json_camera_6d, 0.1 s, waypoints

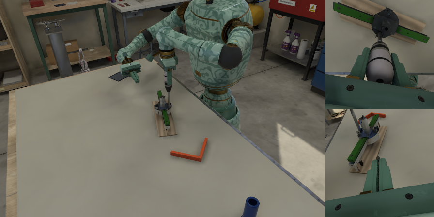R -142 -155 1387, 43 75 -50, -89 29 -34, 2. L 26 -133 1175, 6 81 58, -24 -55 80, 36. Base. Camera 779, -5 -82 -57
{"right": {"position": [-0.142, -0.155, 1.387], "rotation": [0.107, -0.594, -0.797, -0.894, 0.293, -0.339], "gripper": 0.002}, "left": {"position": [0.026, -0.133, 1.175], "rotation": [-0.969, 0.185, -0.163, -0.239, -0.549, 0.801], "gripper": 0.036}, "base": [0.000, 0.000, 0.000]}

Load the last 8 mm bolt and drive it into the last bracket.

{"right": {"position": [-0.142, -0.155, 1.387], "rotation": [0.101, -0.592, -0.800, -0.895, 0.297, -0.334], "gripper": 0.000}, "left": {"position": [0.026, -0.144, 1.168], "rotation": [-0.967, 0.190, -0.172, -0.250, -0.547, 0.799], "gripper": 0.001}, "base": [0.000, -0.001, 0.000]}
